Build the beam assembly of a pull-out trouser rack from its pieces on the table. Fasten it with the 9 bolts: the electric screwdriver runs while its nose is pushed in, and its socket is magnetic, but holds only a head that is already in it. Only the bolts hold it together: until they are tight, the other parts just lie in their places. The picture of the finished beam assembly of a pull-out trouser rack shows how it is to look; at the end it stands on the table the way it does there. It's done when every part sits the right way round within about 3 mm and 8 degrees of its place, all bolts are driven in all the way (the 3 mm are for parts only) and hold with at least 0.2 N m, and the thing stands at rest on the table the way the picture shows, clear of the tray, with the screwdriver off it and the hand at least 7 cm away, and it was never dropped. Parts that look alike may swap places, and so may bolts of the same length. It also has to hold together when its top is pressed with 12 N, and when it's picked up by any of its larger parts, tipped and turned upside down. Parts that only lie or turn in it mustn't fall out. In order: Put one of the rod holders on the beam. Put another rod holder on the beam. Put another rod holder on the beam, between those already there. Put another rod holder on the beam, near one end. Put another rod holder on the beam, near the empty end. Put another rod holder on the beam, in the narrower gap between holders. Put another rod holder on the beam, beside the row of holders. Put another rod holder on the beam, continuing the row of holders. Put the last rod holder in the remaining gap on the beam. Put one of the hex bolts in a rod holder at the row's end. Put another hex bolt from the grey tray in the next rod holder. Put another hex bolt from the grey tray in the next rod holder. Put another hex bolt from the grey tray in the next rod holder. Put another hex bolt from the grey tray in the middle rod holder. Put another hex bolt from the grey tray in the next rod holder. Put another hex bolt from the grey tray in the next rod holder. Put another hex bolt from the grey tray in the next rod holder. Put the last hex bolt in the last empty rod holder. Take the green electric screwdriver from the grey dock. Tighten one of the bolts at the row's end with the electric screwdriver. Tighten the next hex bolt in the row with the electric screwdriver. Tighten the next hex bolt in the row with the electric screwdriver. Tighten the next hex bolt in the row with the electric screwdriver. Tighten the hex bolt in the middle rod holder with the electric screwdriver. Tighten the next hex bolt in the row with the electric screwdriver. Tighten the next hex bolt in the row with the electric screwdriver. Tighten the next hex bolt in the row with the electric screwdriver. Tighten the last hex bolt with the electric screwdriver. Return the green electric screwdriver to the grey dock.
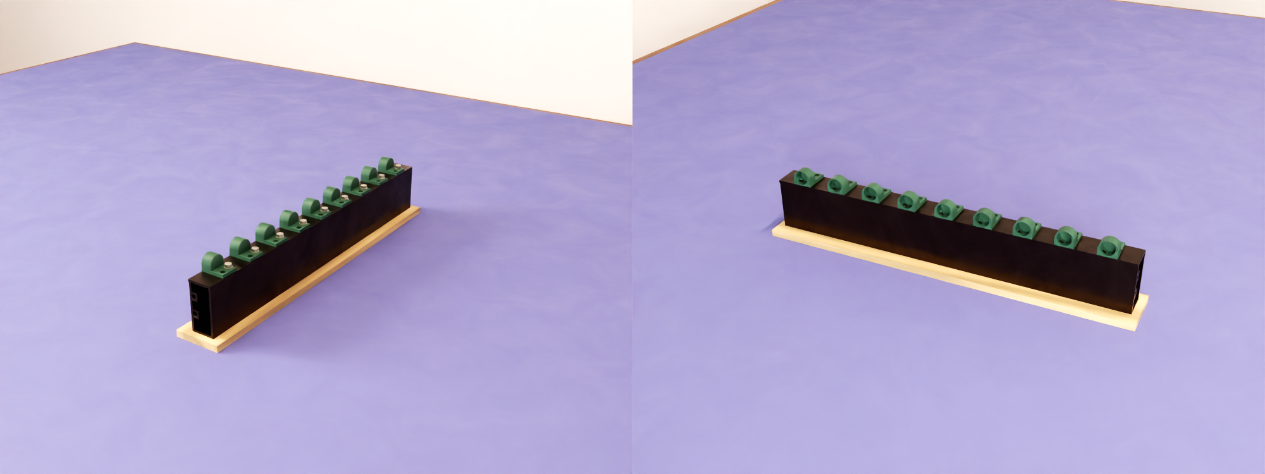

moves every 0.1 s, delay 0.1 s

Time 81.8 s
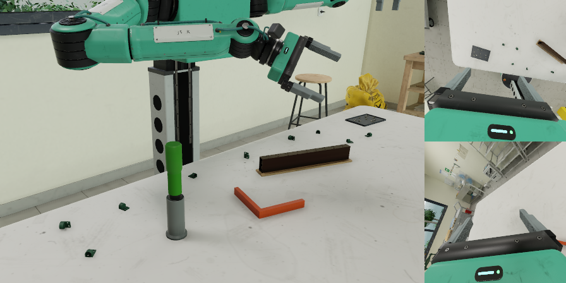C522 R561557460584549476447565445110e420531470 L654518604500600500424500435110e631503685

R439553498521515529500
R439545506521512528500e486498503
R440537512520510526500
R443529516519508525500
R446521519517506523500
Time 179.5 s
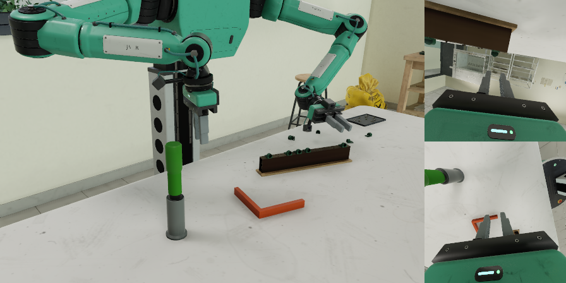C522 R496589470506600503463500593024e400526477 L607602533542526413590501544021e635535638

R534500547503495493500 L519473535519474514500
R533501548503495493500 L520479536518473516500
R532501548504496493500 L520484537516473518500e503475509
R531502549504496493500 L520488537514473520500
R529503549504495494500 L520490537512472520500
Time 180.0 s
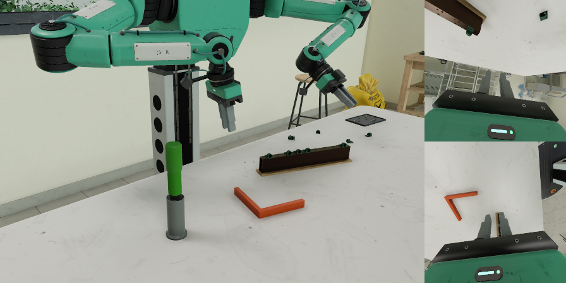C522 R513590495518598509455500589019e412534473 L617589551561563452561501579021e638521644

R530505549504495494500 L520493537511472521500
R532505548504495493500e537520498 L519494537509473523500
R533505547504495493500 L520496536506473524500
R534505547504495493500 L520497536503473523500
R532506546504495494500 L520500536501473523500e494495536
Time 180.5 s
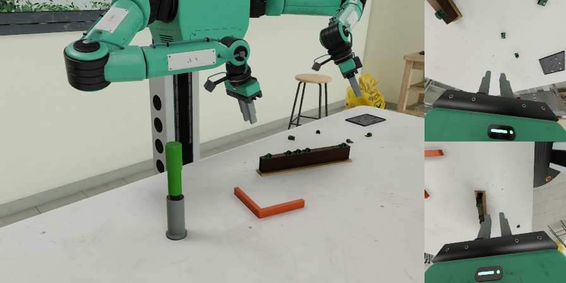C522 R530593519528594518447500585019e430545472 L627586569543590492517501599021e638514657

R530507546504495494500 L519502535499473523500
R530509546504496493500 L517505531498476521500
R530512547505496493500 L514509527497480518500
R531511545505496494500 L510509518497486512500
R530513545504495494500 L505509511498492506500
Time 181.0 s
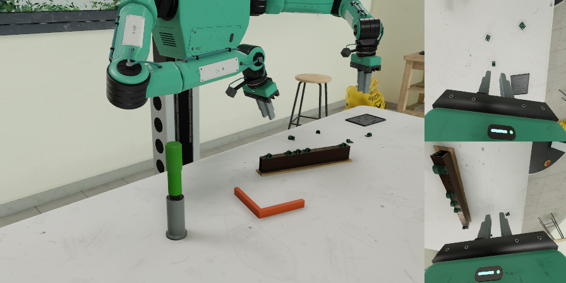C522 R547598544536589527440500580019e451557477 L637588586506600502472500596021e634513676

R529517544504495494500e535526519 L501505504499497503500
R529520543505496494500 L499501502e500501500
R529523540505496495500
R527527538504496495500 L499498500500500499500
R520532530503497496500 L498500500
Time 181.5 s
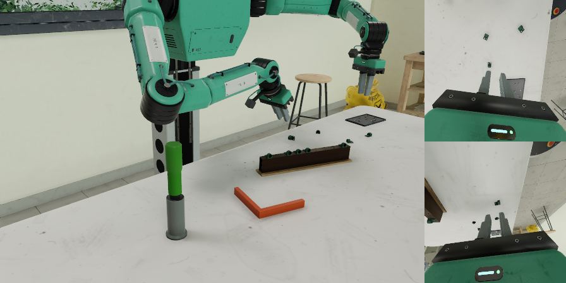C522 R564607566541583538434499575019e468570489 L638590589499600500465500594021e633514680

R513532520502498497500
R506526510
R501518504501500499500
R499509500
hold
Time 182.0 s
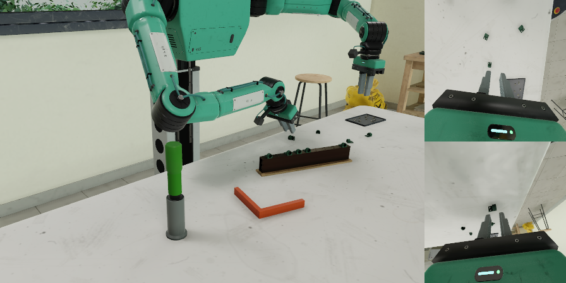C522 R571622576544580542431499572019e473578498 L638591589500600500465500594021e633514679

hold
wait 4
R499500501
R499503500
R499506500500499499500
R498509499
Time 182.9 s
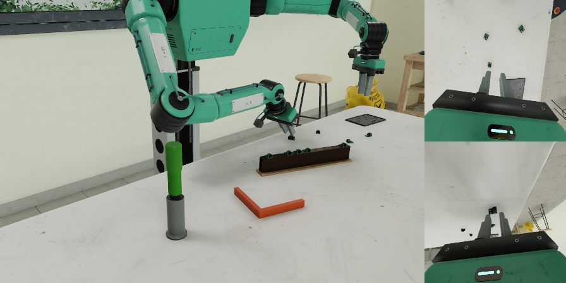C522 R571624576544579542431499572019e472579498 L638591589500600500465500594021e633514679

R498511499
R498509500
R499506501
hold
hold
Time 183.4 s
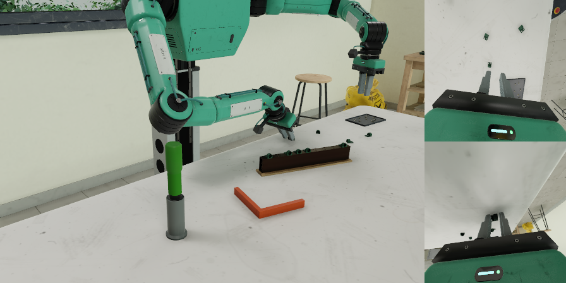C522 R571628576544579543431500572019e471580499 L638591589500600500465500594021e633514679

hold
R499500500500500500481
hold
R498499500
hold
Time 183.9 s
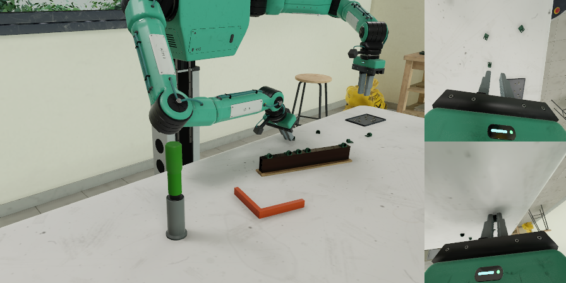C522 R571629576544579543431500572009e471580499 L638591589500600500465500594021e633514679

R499499500
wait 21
R499496500
R499490499
R498482496497496502500
R498473491492489507500
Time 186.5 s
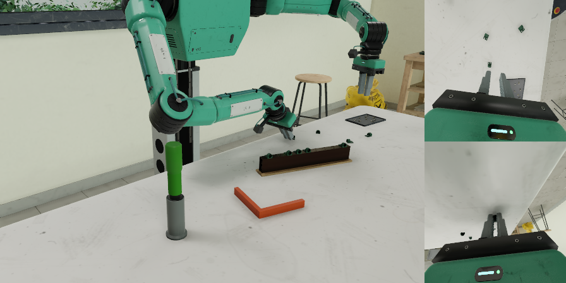C522 R571627576544579543431500572008e471580499 L638591589500600500465500594021e633514679

R496468485488481510500
R493472480484476511500
R490478477483472510500
R490482475483470509500
R490485474484469506500
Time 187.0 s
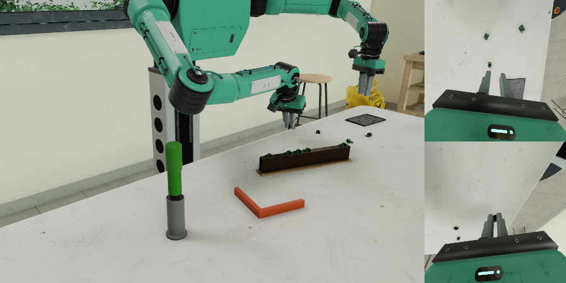C522 R569614568518592534410501545008e487561490 L638591589500600500465500594021e633514679

R490487473484469504500
R489489473486468502500
R490490472487467500500
R490492472489467498500
R490492471490467497500
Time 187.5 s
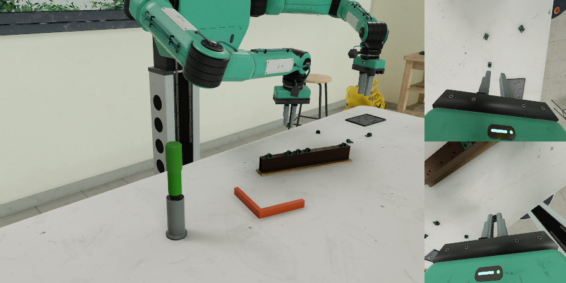C522 R564608554499599511401500488008e495544486 L638591589500600500465500594021e633514679

R490494471490467496500
R490496472491467495500
R490497473492467494500e485479485
R490497472492467492500
R490498472492468490500
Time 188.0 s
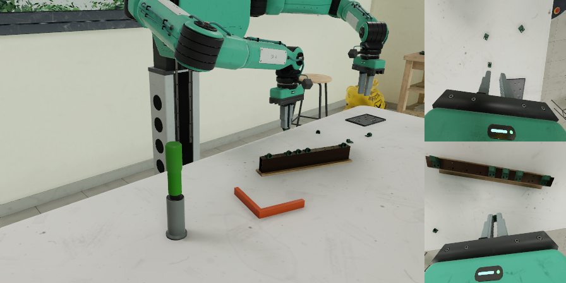C522 R559605537507600494430500429008e487530477 L638591589500600500465500594021e633514680

R490499473492468488500
R490500474493469486500
R490501474494471483500
R490502475495472480500
R491503476497473478500
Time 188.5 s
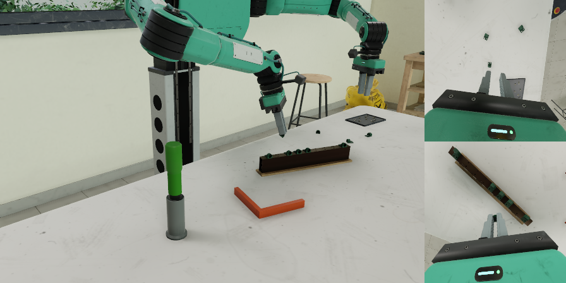C522 R555605524532594492474500404008e470526470 L638591589500600500465500594021e633514680

R492504478500474477500
R492506480502476476500
R492508483503478476500
R493509485504482478500
R495510488505487483500
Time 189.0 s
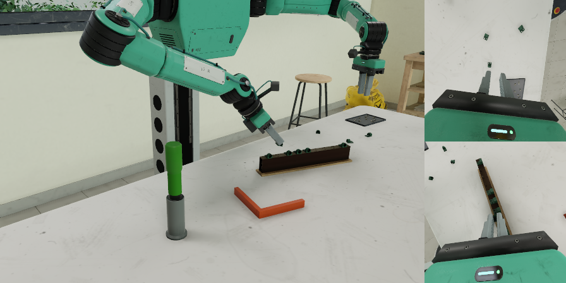C522 R550609513570570517523500403008e436529467 L638590589500600500465500594021e633514680

R497510493504492489500
R499508497502496494500
hold
hold
hold
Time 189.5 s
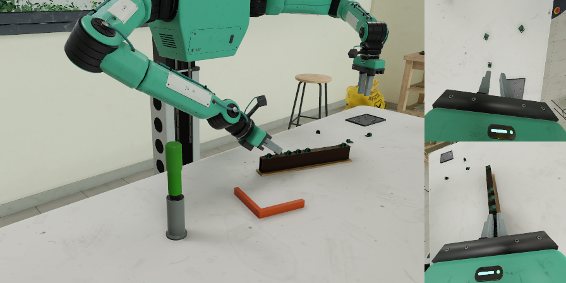C522 R550613510577558527533500406008e433532468 L638591589500600500465500594021e633514680

hold
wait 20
R499500500500499500500
R500501500
R500502500
R500502501
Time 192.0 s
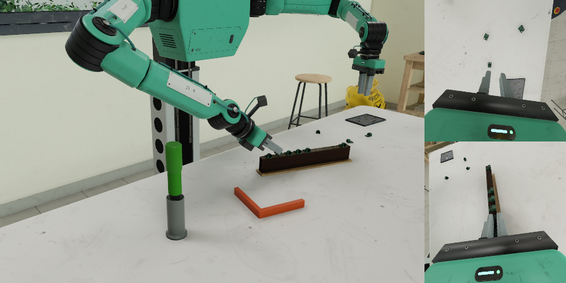C522 R550613510576559528534500406008e434531467 L638591589500600500465500594021e633514680

R499502501
R499502501
R499502501
R499502501
hold
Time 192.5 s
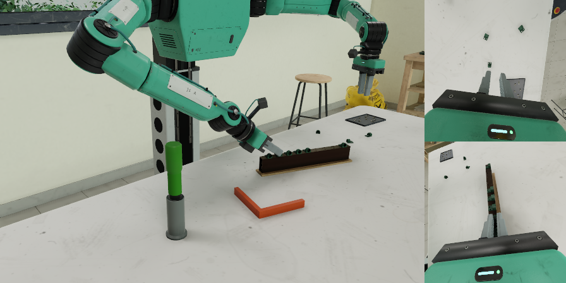C522 R550615510576558528534500406008e434532468 L638591589500600500465500594021e633514680

hold
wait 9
R499500500500500500514
R499500500500500500507
R499499500
R499498500
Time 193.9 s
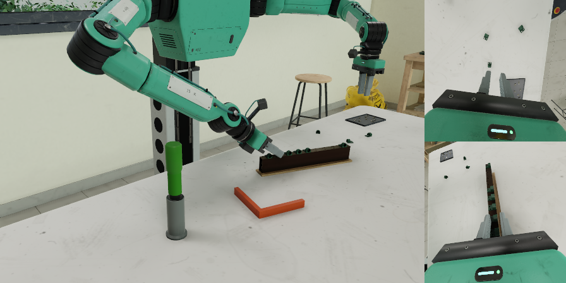C522 R550615510576558528534501406015e434533468 L638591589500600500465500594021e633514680

hold
hold
hold
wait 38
R499494501 L495500501500497500500
R499487500 L489501502500492500505
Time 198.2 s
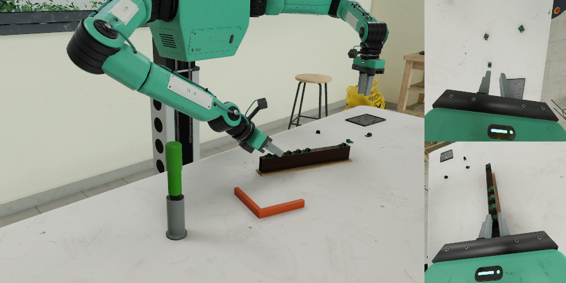C522 R550615510576558528534501406015e434532468 L638591589500600500465500594021e633514680

R496476498499502501500 L479505505500484500500
R492466495499505503500 L469509506500477500500
R484461489498511506500 L460515507500472500500
R475462481498517510500e472474501 L456519507500469500500
R468467476498522513500 L455525508500468500500e502508494
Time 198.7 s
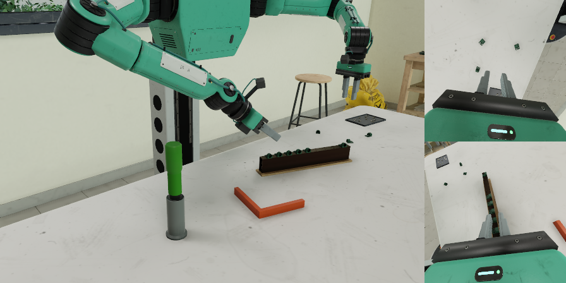C522 R544598505574565515519501402015e425520467 L621597592500600500428500570026e632518681

R463471472499525516500 L457530507500469500500
R462475469500527517500 L464535506500473500500
R461481469502528517500 L470541506500477500500
R461486469503528517500 L480540504500484500500
R460489468505529517500 L487536503499490501500
